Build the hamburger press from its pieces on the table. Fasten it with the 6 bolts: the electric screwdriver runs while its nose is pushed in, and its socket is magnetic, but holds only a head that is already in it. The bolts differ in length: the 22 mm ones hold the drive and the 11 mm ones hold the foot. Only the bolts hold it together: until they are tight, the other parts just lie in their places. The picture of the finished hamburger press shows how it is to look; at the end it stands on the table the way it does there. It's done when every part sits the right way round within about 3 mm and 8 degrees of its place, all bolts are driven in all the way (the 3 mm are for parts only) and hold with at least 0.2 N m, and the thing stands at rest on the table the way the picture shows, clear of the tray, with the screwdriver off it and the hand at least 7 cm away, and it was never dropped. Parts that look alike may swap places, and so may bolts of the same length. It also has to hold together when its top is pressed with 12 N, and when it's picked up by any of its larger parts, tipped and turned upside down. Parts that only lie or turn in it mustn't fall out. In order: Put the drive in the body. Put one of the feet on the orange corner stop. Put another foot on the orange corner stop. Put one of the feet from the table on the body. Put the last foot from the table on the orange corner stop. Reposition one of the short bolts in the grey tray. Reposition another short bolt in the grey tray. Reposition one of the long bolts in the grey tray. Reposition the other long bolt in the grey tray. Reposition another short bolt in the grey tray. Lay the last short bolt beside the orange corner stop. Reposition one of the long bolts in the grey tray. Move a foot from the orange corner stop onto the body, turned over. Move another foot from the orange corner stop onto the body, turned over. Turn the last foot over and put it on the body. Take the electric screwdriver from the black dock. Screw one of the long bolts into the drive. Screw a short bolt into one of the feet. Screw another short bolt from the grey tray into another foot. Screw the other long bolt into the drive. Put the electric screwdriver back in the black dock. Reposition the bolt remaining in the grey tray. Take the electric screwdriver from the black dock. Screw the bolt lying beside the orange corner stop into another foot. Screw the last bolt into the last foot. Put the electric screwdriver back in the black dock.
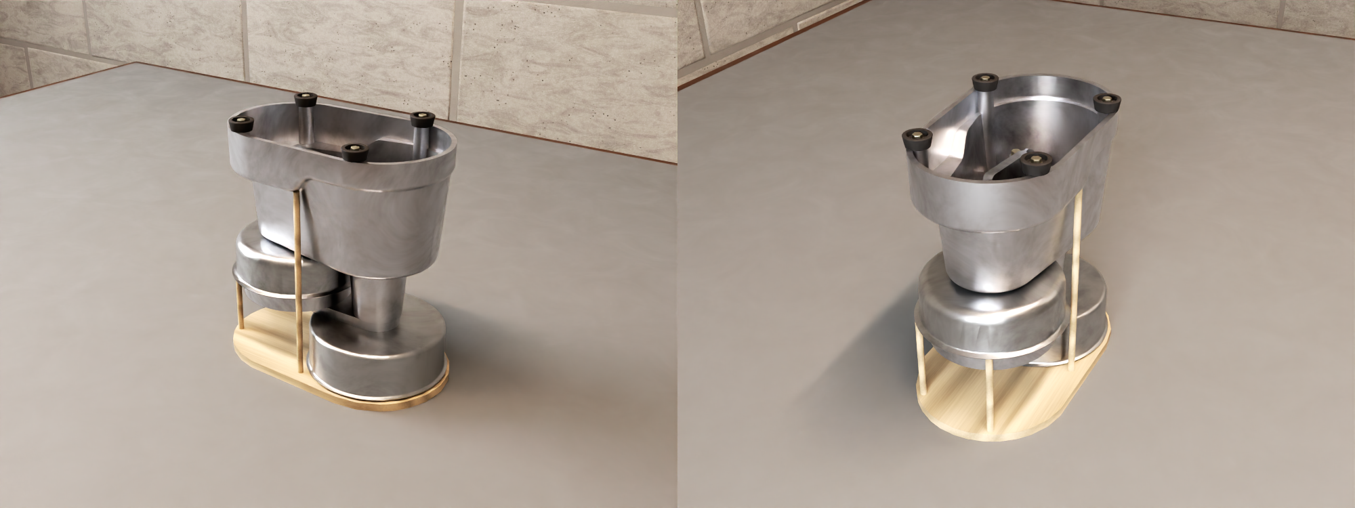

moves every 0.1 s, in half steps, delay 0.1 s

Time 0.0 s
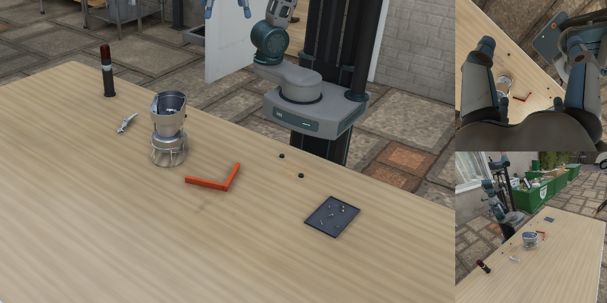C533 R500630671499600500580501440161t500407658i593500658m500593658r407500658e560599694

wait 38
R500492500
R500478500e500478500
R500462500e502458502
R500450500e502442502
R500446500e502442500
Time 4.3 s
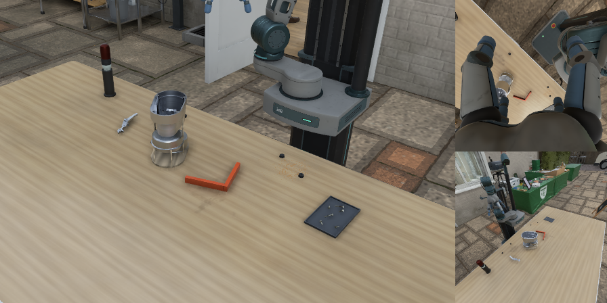C533 R500624672499600500580501440161t500407658i593500658m500593658r407500658e560595694

R500448500e504442499
R500458500e506450499
R500474500e505464497
hold
hold
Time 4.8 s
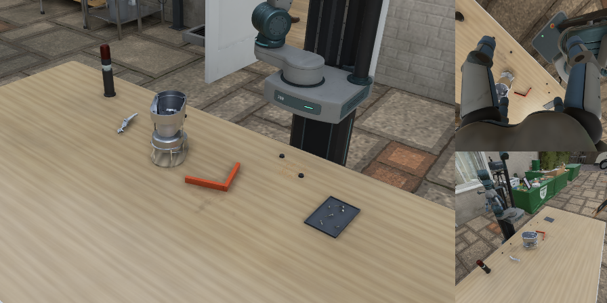C533 R500614672500600500580500440161t500407658i593500658m500593658r407500658e560583694

hold
hold
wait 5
Ri505500498r495500498
Ri515500493r485500493
Ri525500485r475500485
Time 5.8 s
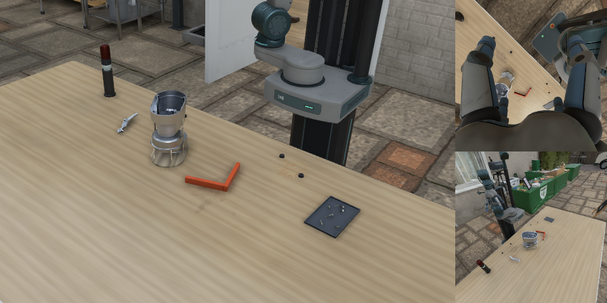C533 R500614672500600500580500440161t500407658i596500657m500593658r404500657e560582694

hold
Ri514500490r486500490
Ri510500492r490500492
hold
hold
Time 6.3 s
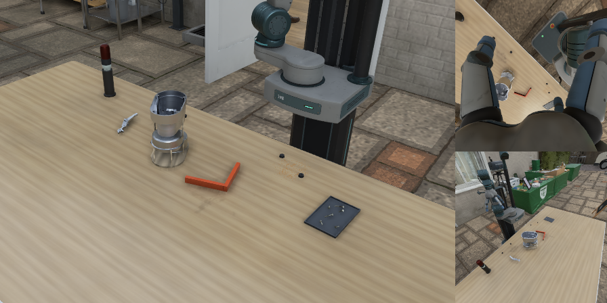C533 R500614672500600500580500440161t500407658i621500641m500593658r379500641e560582694

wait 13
R498500498500502500500
R490502494500506500500
R477506489500516500500
R463512484500526500500
R450518477500536500500
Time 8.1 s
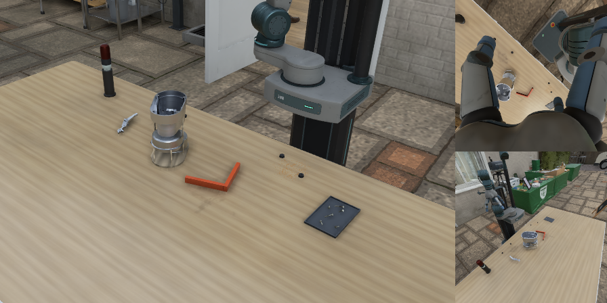C533 R498614670499600500576500435161t500407658i624500639m500593658r376500639e558582693

R436524470500544500500
R424532464500552500500
R413540460500560502500
R406548458500568502500
R400558455500574502500
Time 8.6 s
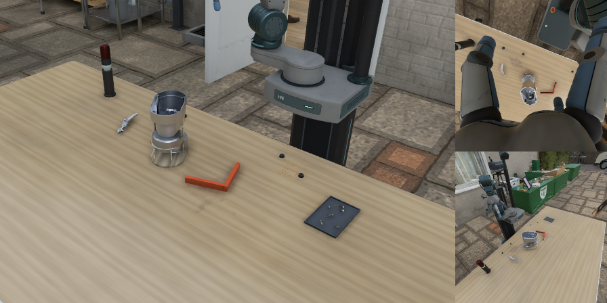C533 R480622663500600500542500409161t500407658i624500639m500593658r376500639e544580685

R395566454500580502500
R395574452500584502500
R397582452500586502500
R401590453500586502500
R406598456499586504500
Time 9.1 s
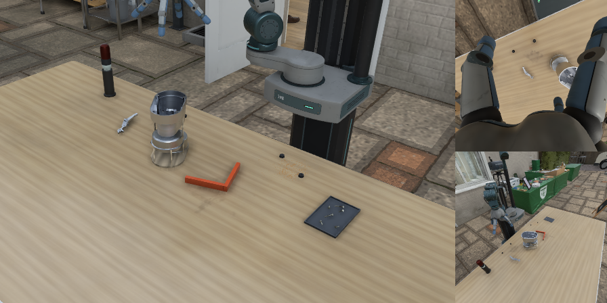C533 R453640651501600501470501405161t500407658i624500638m500593658r376500638e521581672

R413600458499586504500
R422600462499584504500
R431600467500580502500
R440598471500574502500
R449594473499568504500
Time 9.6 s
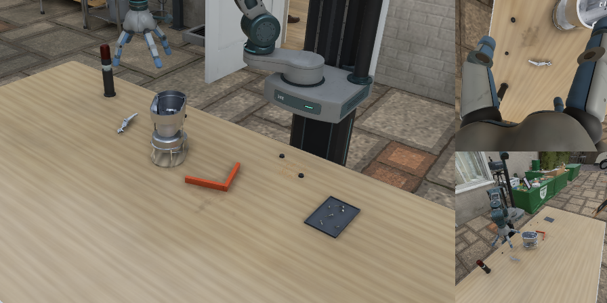C533 R432666641502600501412502453161t500407658i624500638m500593658r376500638e499588660

R460584476499562504500
R469574482498554502500
R476564485500546502500
R481552488500536502500
R488536491498526502500
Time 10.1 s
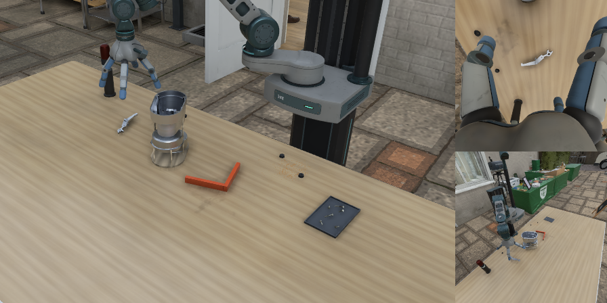C533 R422687635501600500400501505161t500407658i624500638m500593658r376500638e486597653

R493522495498516502500
R498510498
hold
R500500500500500500500
hold
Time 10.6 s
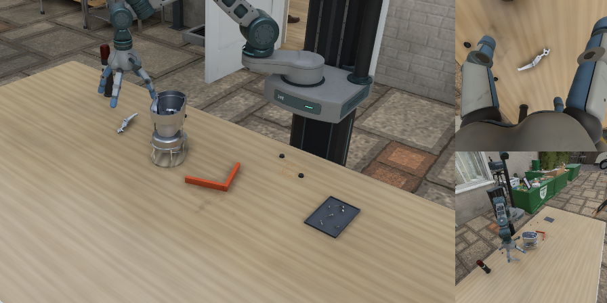C533 R420693633500600500402500518161t500407658i624500638m500593658r376500638e484600651

hold
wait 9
Rt500508500m500492500
Rt500512500m500488500
Rt500511500m500489500
Rt500511499m500490499
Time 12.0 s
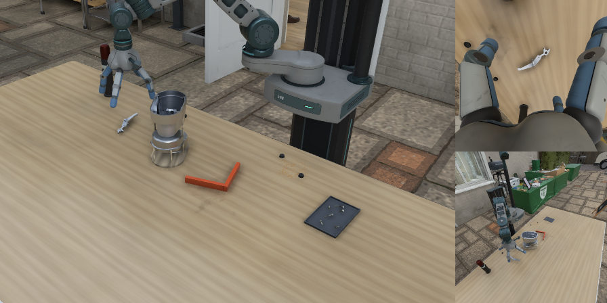C533 R420693634500600500402500519154t500414658i624500638m500587658r376500638e483600651

Rt500511500m500489500
Rt500511500m500489500
Rt500512500m500488500
Rt500511500m500489500
Rt500512500m500489500
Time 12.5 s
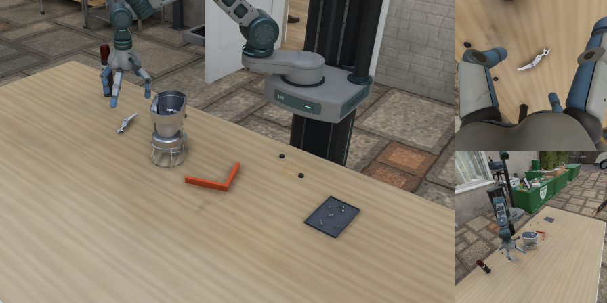C533 R420693634500600500402500519120t500432658i624500638m500570658r376500638e483600651

Rt500512500m500489500
Rt500512500m500489500
Rt500512500m500488500
Rt500512500m500488500
Rt500512500m500488500
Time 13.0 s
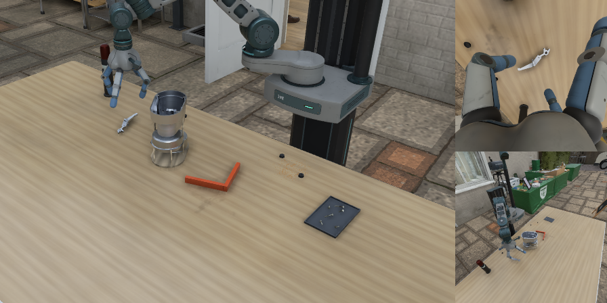C533 R420693634500600500402500519085t500450658i624500638m500554658r376500638e483600651

Rt500513500m500487500
Rt500513500m500487500
Rt500513500m500487500
Rt500513500m500487500
Rt500506500m500487500
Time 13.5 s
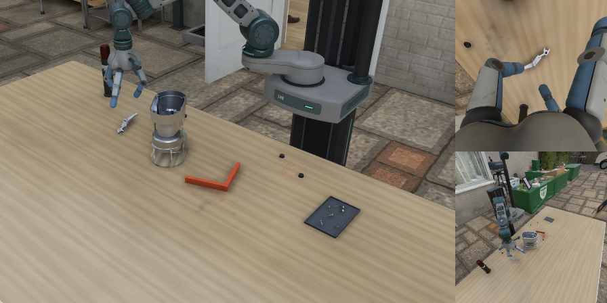C533 R420693634500600500402500519046t500470658i624500638m500535658r376500638e483600651

Rt500506500m500488500
Rt500506498m500492497
Rt500515493i497500503m500481490r503500503
R500502500500500502500t500518490i493500506m500475485r507500506
R502510498501500506500t500511494i493500506m500483491r507500506
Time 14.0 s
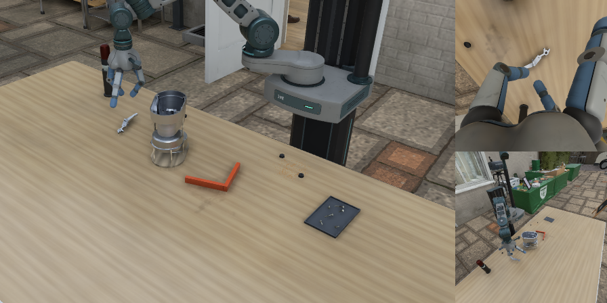C533 R420693634500600500402500519014t500484655i623500639m500518655r377500639e483600651

R503522497504500516500t500502499i493500506m500495498r507500506
R505542497505500532500t500499501i493500505m500500501r507500505
R508556498508500543500t500489506i507500494m500513508r493500494
R506562501507500541500i508500493m500512507r492500493
R502560500507498529500i509500492r491500492
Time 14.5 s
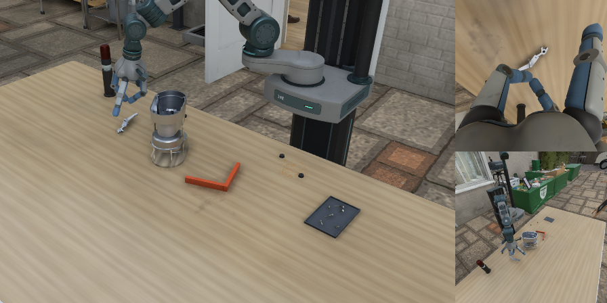C533 R420701633480598504404480518001t500489653i615500646m500509652r385500646e488596649

R494548501504500516500
R492532502501500506500
R496516501
hold
hold
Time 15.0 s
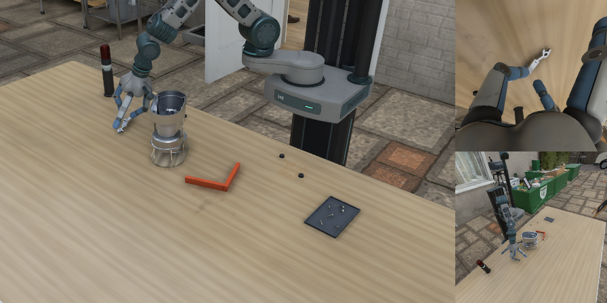C533 R419712634467594506407467517019t500481657i624500638m500519657r376500638e487599646

hold
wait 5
R498506500
R498518500
R498526500
R498526500
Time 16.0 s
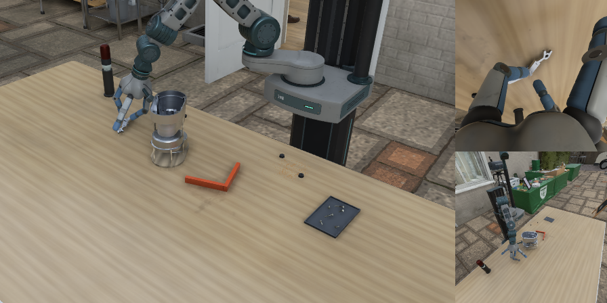C533 R419715634467594506407467517019t500481657i624500638m500519657r376500638e486600646

R494518501
R488510503
R484504504
R484502504
R484500502
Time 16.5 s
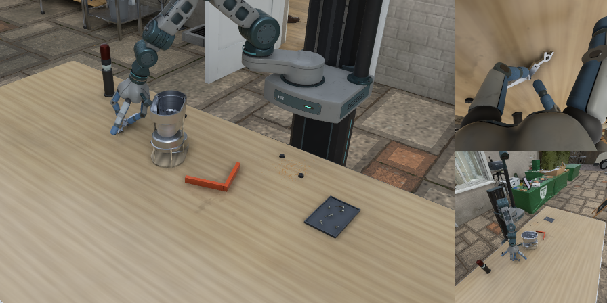C533 R416718634467594506407467517019t500481657i624500638m500519657r376500638e483603645

R484500502
R486498501
R488498503t500499500
R492498502
hold
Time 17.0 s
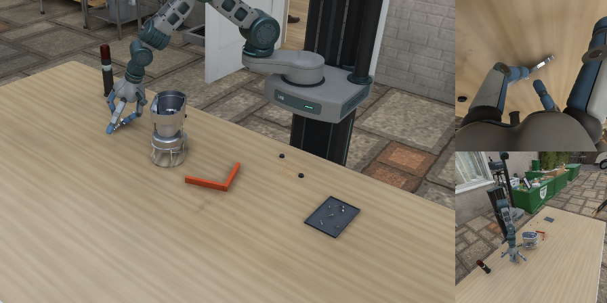C533 R412718635467594506407467517019t500481657i624500638m500519657r376500638e481604645

hold
hold
hold
Rt500500501
hold
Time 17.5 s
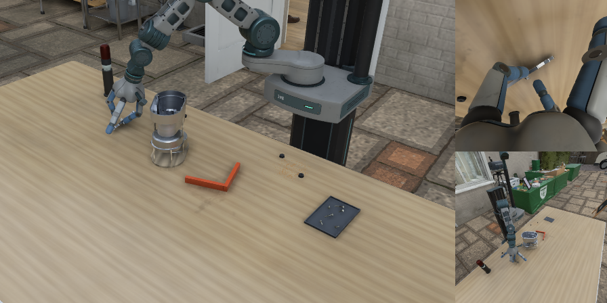C533 R412718635467594506407466517020t500480657i624500638m500519657r376500638e481605645

hold
hold
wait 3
R498500500t500499500
R496500501
R496500501
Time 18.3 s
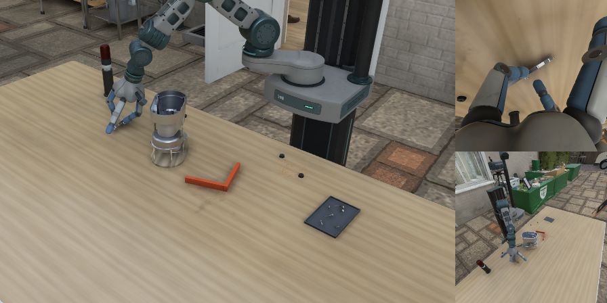C533 R412717635467594506407467517020t500481658i624500638m500519657r376500638e481605645

R496500501
hold
hold
hold
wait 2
Rt500500499
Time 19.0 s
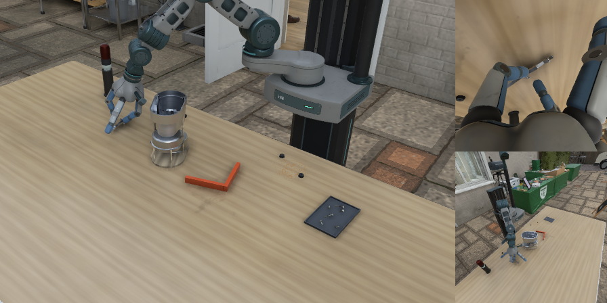C533 R412717635467594506407467517020t500480658i624500638m500519657r376500638e481605645

hold
hold
hold
Rt500499501
hold
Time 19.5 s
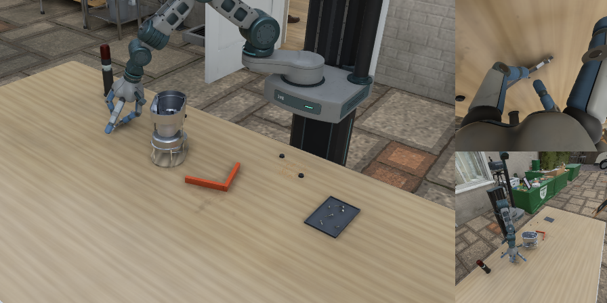C533 R412717635467594506407467517019t500481657i624500638m500519657r376500638e481605645

hold
hold
hold
Rt500500501
hold
hold
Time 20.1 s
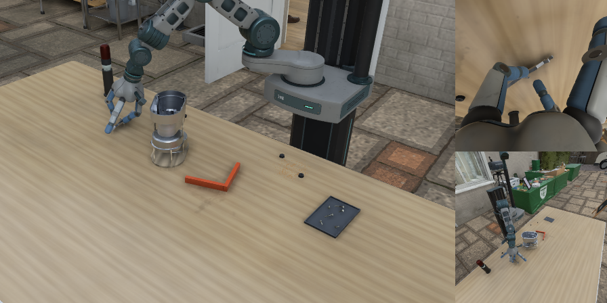C533 R412717635467594506407467517019t500481658i624500638m500519657r376500638e481605645

hold
R500502500
hold
R500494500t500499500
R500486502
R506484509
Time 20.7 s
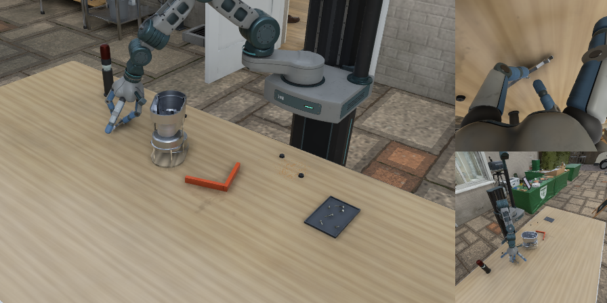C533 R412717635467594506407467517019t500481658i624500638m500519657r376500638e481604646

R512488518
R514494526
R517500529
R516508527
R513514522
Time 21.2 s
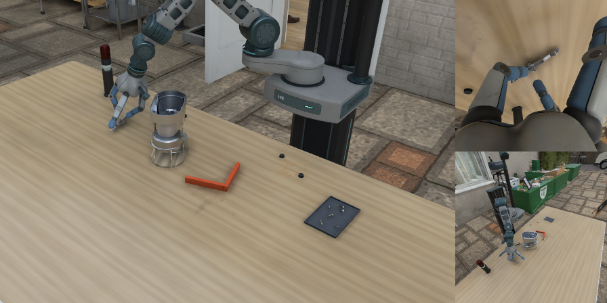C533 R415715640467594506407466517020t500480658i624500638m500519657r376500638e484601649

R505520511
R499520504
R494518501
R494514501t500504500m500497501
R498510500t500506500m500496501
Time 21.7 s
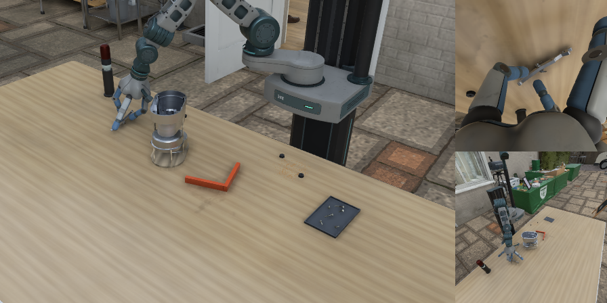C533 R416719643467594506407466517020t500480658i624500638m500519657r376500638e482603650

Rt500506500m500495500
Rt500506500m500494500
Rt500506500m500494500
Rt500506500m500494500
R500498500t500502499m500498499
